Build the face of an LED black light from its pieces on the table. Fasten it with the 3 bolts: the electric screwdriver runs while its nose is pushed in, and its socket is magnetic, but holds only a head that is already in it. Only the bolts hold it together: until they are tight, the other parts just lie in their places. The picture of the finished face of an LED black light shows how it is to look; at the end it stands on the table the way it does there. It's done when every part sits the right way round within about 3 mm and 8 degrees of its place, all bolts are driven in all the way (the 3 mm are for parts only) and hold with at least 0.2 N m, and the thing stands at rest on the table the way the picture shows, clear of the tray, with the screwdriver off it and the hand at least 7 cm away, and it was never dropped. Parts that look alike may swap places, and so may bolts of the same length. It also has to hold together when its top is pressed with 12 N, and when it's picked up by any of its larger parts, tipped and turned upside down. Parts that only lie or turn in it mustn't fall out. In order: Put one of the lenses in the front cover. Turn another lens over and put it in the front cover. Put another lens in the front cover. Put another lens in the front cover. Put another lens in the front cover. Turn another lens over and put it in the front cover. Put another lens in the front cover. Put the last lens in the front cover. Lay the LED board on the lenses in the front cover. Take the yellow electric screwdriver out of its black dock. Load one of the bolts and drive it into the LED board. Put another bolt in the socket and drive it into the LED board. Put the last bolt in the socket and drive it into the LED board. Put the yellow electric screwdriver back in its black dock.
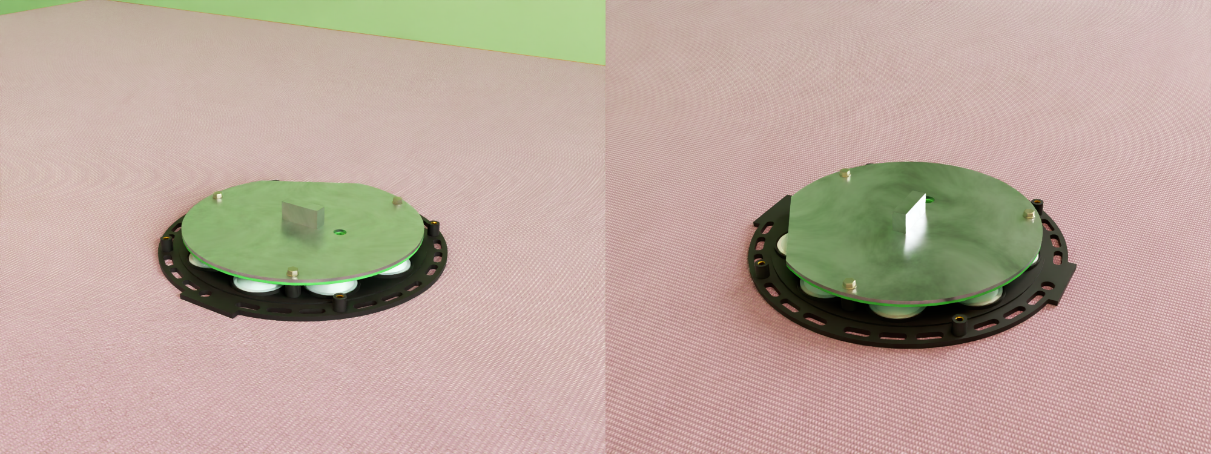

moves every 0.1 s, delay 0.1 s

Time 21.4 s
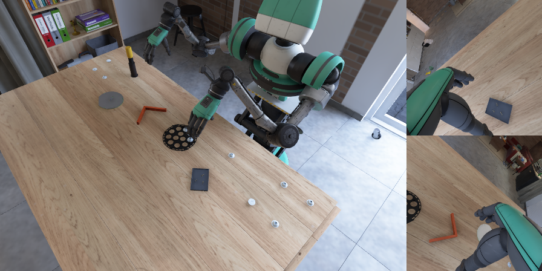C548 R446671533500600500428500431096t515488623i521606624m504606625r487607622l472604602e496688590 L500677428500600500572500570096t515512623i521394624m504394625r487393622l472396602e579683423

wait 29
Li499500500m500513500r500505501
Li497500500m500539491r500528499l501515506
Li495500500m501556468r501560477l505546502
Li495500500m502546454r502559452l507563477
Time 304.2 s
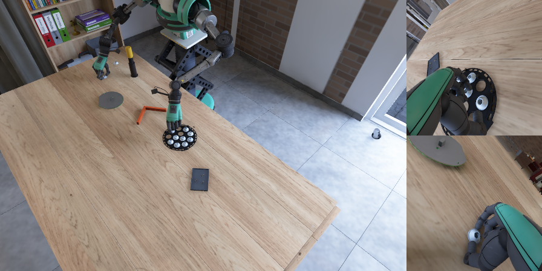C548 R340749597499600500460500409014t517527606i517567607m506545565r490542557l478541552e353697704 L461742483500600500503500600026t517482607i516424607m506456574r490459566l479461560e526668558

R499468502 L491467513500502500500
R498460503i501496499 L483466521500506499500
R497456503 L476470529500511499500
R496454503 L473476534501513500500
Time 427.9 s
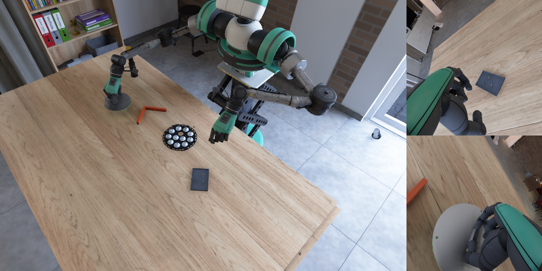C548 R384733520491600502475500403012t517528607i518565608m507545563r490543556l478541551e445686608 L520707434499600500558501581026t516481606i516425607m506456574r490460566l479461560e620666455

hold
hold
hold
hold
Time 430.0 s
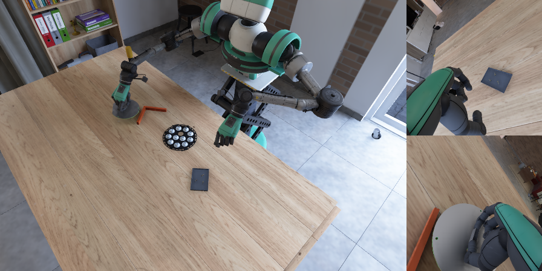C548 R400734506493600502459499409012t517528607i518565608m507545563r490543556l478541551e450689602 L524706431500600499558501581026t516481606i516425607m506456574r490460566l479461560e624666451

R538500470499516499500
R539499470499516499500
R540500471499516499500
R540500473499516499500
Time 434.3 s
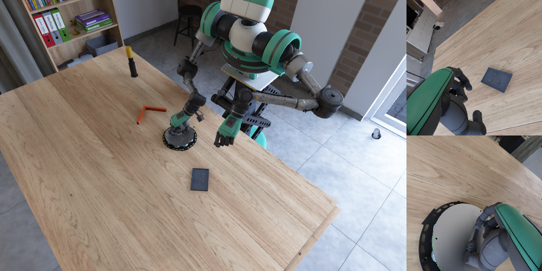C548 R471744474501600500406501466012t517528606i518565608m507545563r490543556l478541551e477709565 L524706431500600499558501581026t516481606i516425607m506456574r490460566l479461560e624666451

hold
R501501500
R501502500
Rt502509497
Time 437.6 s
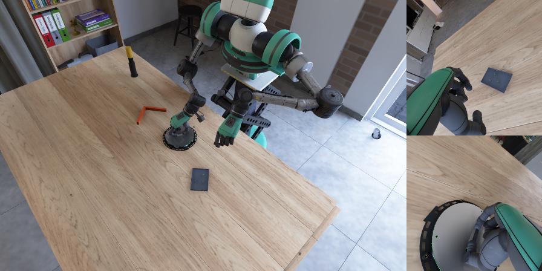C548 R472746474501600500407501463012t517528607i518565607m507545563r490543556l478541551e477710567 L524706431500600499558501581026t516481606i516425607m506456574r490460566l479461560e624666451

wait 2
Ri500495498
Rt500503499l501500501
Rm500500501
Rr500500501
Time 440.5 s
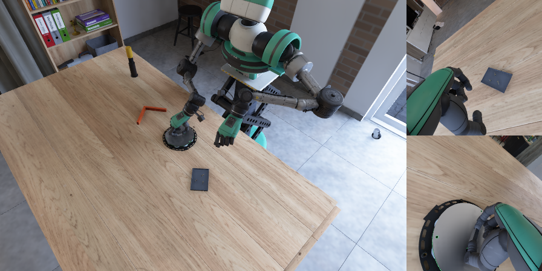C548 R471746474501600500408501461012t517528606i518565607m507545564r490543557l479541552e476710567 L524706431500600499558501581026t516481606i516425607m506456574r490460566l479461560e624666451

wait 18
R500500500500502500500
R500500499500504500500
hold
hold
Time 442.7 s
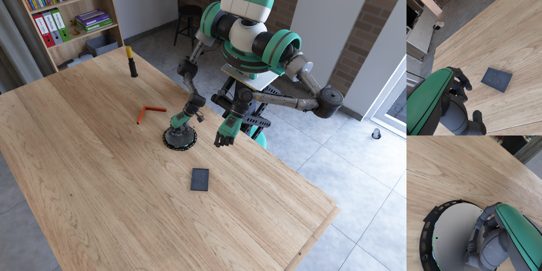C548 R471746474501600500407501464012t517528606i518565607m507545564r490543557l479541552e477710566 L524706431500600499558501581026t516481606i516425607m506456574r490460566l479461560e624666451

Rt500504499
hold
hold
hold
Rt500504498
hold
hold
hold
hold
Ri500496499
hold
hold
Rt501504499
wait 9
R500500501500501500500
R500500501500502500500
hold
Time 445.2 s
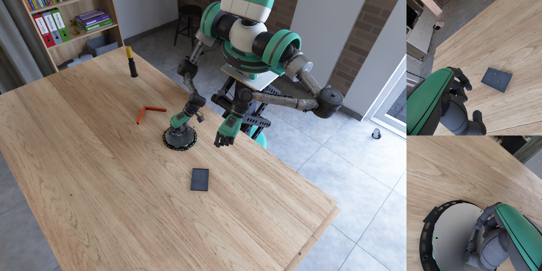C548 R471746474501600500406501465011t517529607i518565607m507545564r490543557l479542552e477710566 L524706431500600499558501581026t516481606i516425607m506456574r490460566l479461560e624666451

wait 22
R500501500t500503499i500497499
Rt500501500i500499500
Rt500499500i500501500
Rt500498500i500502500
Rt500497500i500503500
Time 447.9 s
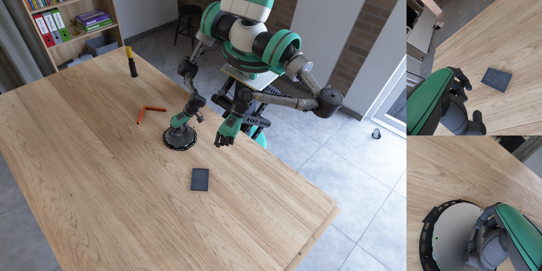C548 R471746474501600500406501466012t517528607i518565607m507545564r490543557l479542552e477710566 L524706431500600499558501581026t516481606i516425607m506456574r490460566l479461560e624666451

Rt499494500i499505500m500499503r500500502l500499501
Ri499505500m500499506l500500503
Rt500497500m500499507r500498507l500499505
Rm500500506l500499505
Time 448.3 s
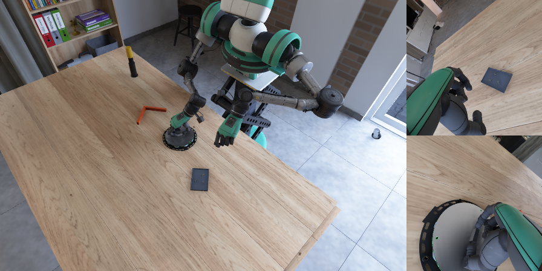C548 R471746474501600500406501466020t516522607i517571607m507544568r490543559l479541554e477710566 L524706431500600499558501581026t516481606i516425607m506456574r490460566l479461560e624666451

Rm500500504r500498505l500499504
Rr500499503l500499503
Rm500500502
Rr500500501
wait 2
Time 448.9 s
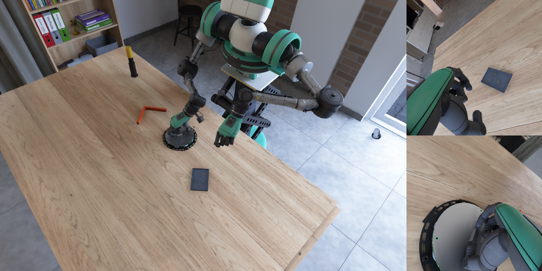C548 R471746474501600500406501466021t517522607i517571607m507543574r490540566l479539559e477710566 L524706431500600499558501581026t516481606i516425607m506456574r490460566l479461560e624666451

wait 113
R500495500
R499488500
R500481500
R501476501e494494494
R501477501
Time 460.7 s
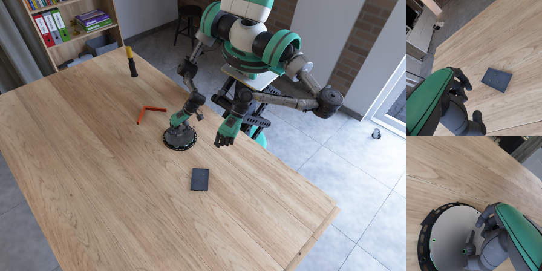C548 R471740474501600500406501466021t517522607i517571607m507543574r490540566l479539559e476708565 L524706431500600499558501581026t516481606i516425607m506456574r490460566l479461560e624666451

R500483500
R500490500
hold
R500499500
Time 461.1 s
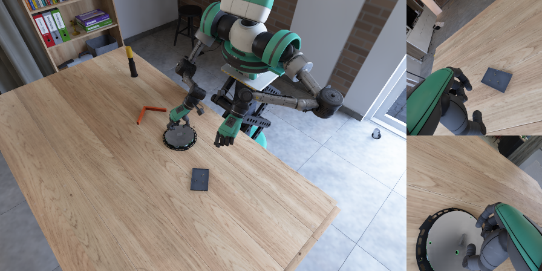C548 R471734474501600500406501466021t517522607i517571607m507543574r490540566l479539559e475707564 L524706431500600499558501581026t516481606i516425607m506456574r490460566l479461560e624666451

hold
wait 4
B500499500
B500490501
B501475501
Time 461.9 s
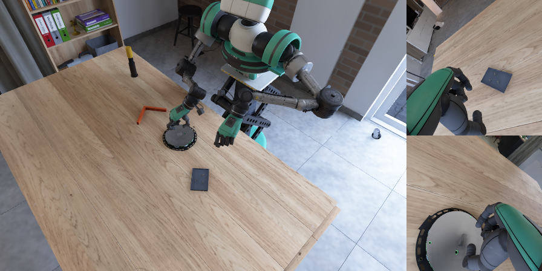C548 R471734475500600500406500466021t517522607i517571607m507543574r490540566l479539559e474707565 L523707431499600500558501581026t516481606i516425607m506456574r490460566l479461560e623666452

B501461502
B501454503
B501453503
B502459502
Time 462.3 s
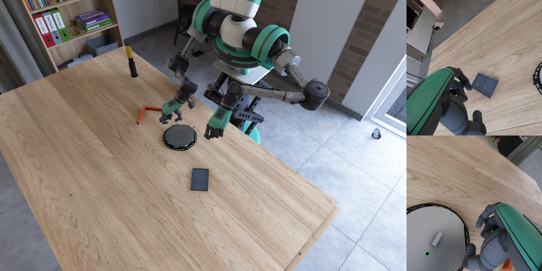C548 R457734488501600500406501465021t517522607i517571607m507543574r490540566l479539559e460707577 L510706445500600499557501582026t516481606i516425607m506456574r490460566l479461560e611666465

B501472502
B500488501
hold
R504499498
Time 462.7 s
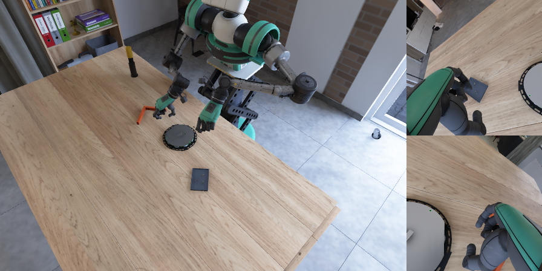C548 R452734493501600500406501465021t517522607i517571607m507543574r490540566l479539559e455707581 L505706450500600499557501582026t516481606i516425607m506456574r490460566l479461560e606666470

hold
hold
hold
hold
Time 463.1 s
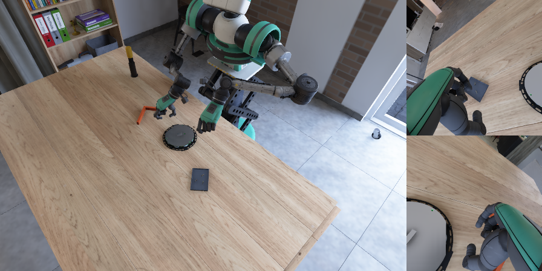C548 R452734492501600500406501465021t517522607i517571607m507543574r490540566l479539559e455707581 L505706450500600499557501582026t516481606i516425607m506456574r490460566l479461560e605666470

hold
hold
hold
hold
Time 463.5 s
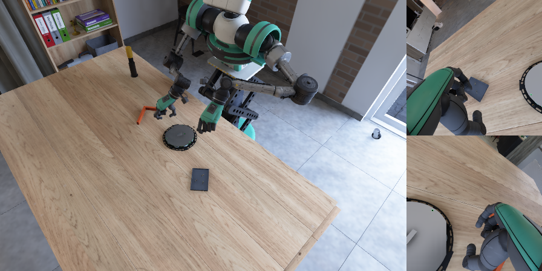C548 R453734492501600500406501465021t517522607i517571607m507543574r490540566l479539559e455707581 L506706449499600499557501582026t516481606i516425607m506456574r490460566l479461560e606666470

hold
hold
hold
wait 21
R500494500
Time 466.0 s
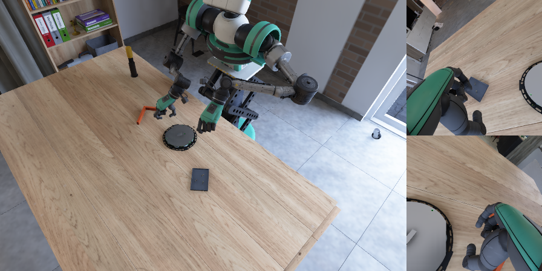C548 R453734492501600500406501465021t517522607i517571607m507543574r490540566l479539559e455707581 L505706449500600499557501582026t516481606i516425607m506456574r490460566l479461560e606666470

R499486500
R495476504
R487468510499500500500
R476468517496500499500
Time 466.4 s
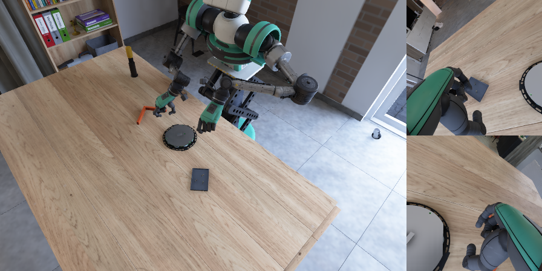C548 R452728493501600500406500465021t517522607i517571607m507543574r490540566l479539559e454706581 L505706449500600499557501582026t516481606i516425607m506456574r490460566l479461560e606666470

R467476525492500497500i500501500
R461486531490499496500e481502543
R459491533491499497500
R459494533491500497500
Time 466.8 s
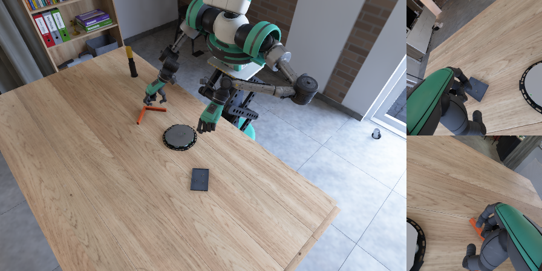C548 R436717504505599488407500464021t517522607i517572607m507543574r490540566l479539559e445706598 L505706449499600499557501582026t516481606i516425607m506456574r490460566l479461560e606666470

R459494532491500497500t500499500
R458494533491499497500e492495549
R458494534491499497500
R458495534491500497500i500501500
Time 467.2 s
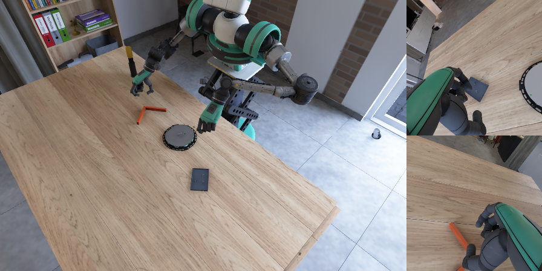C548 R421715515509597477407500463022t517521607i517572607m507543574r490540566l479539559e442705614 L505706449499600499557501582026t516481606i516425607m506456574r490460566l479461560e606666470

R458495532491500497500
R458494531491500497500t500499500
R458493531491500497500
R458494532491500497500
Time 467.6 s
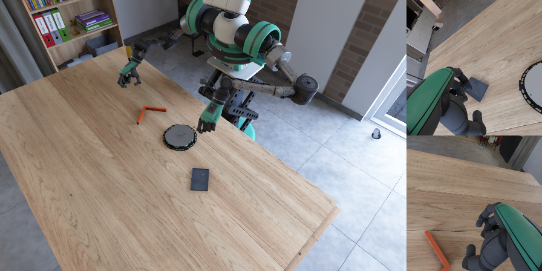C548 R402712529514592464407499463023t517521607i517573607m507543574r490540566l479539559e442701631 L505706449499600499557501582026t516481606i516425607m506456574r490460566l479461560e606666470

R458496533491500497500
R459496534490500497500
R460495534490500497500
R461494535490500497500t500499500i500501500
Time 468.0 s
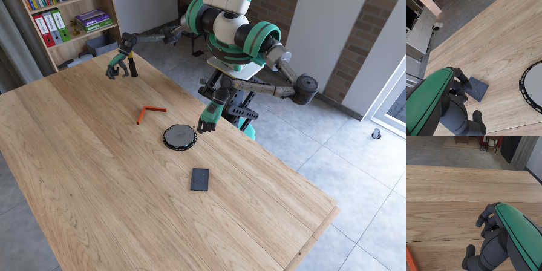C548 R382710544519584450407499462023t517520607i517573607m507543574r490540566l479539559e444698643 L505706449499600499557501582026t516481606i516425607m506456574r490460566l479461560e606666470

R462494535489500497500
R464494537488500497500t499499500
R466495539488500496500
R468496542487499495500i500501500
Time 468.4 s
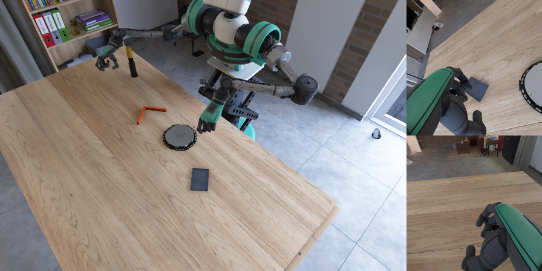C548 R367707557523575438407497462025t517519607i517574607m507543574r490540566l479539559e444697644 L505706449499600499557501582026t516481606i516425607m506456574r490460566l479461560e606666470

R469496544486499495500t500499500
R474497545484499495500
R481498545483500495500
R489499543483500495500
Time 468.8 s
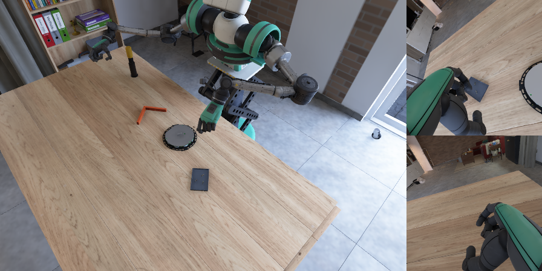C548 R353705578530555422408496462026t516518607i517575607m507543574r490540566l479539559e441696641 L505706449499600499557501582026t516481606i516425607m506456574r490460566l479461560e606666470

R496500539483499494500
R503501537483499494500
R510501535482499494500
R519503533482499494500
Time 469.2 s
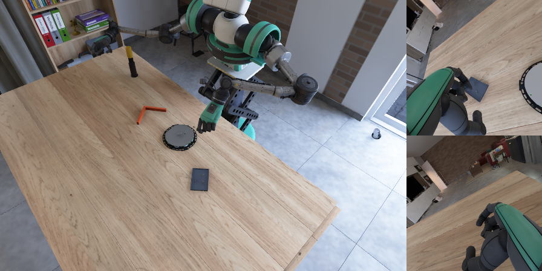C548 R352704592534534412408495462026t516518607i517575607m507543574r490540566l479539559e441695640 L505706449499600499557501582026t516481606i516425607m506456574r490460566l479461560e606666470

R526503532483499494500
R531504529484498494500
R534504525485498495500
R529503518488499496500
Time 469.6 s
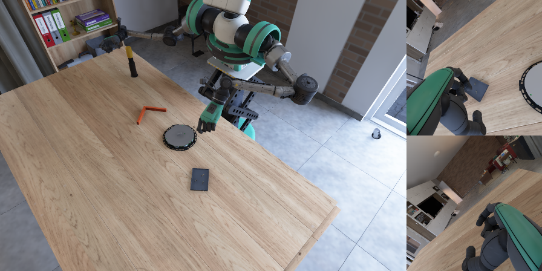C548 R362704606537507407407493463026t516518607i517575607m507543574r490540566l479539559e448701643 L505706449499600499557501582026t516481606i516425607m506456574r490460566l479461560e606666470

R521501512492499497500e517510505
R512500506
hold
R501500500499499500500
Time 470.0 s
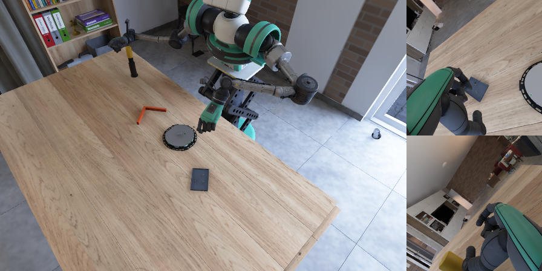C548 R371704612537494407407492463026t516518607i517575607m507543574r490540566l479539559e456707645 L505706449499600499557501582026t516481606i516425607m506456574r490460566l479461560e606666470

R500500499
hold
hold
hold
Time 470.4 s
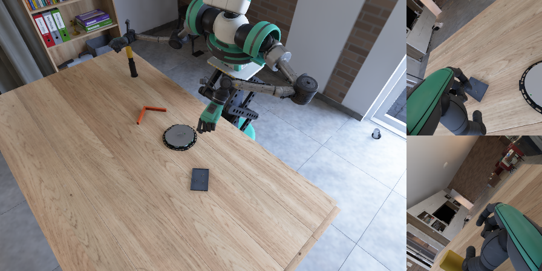C548 R371704612538493408408492462026t516518607i517575607m507543574r490540566l479539559e456707644 L505706449500600499557501582026t516481606i516425607m506456574r490460566l479461560e606666470

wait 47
Rt503502501i499504502m500500501
Rt519511505i500521507m499502517r500499507l500499501
Rt541529501i506546504m497527545r499507532l500499514
Rt548548490i513559489m498579544r493547553l491521541
Rt533558475i516546480m500605509r489598528l477564537
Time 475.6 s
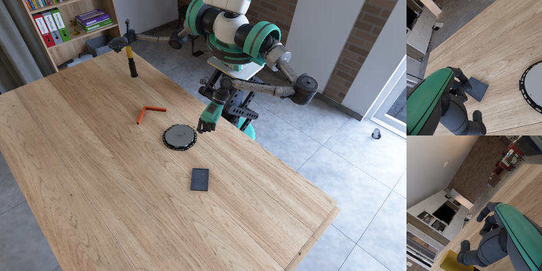C548 R371704612538493408408492462029t536529612i517598615m505546596r489539577l479538563e456707644 L505706449500600499557501582026t516481606i516425607m506456574r490460566l479461560e606666470

Ri510523483m502582481r488599493l473580510
Rt501522486i507509490m502540474l480559486
Rt497509495m501513486r498518484l493525483
Rr499505494l498510489
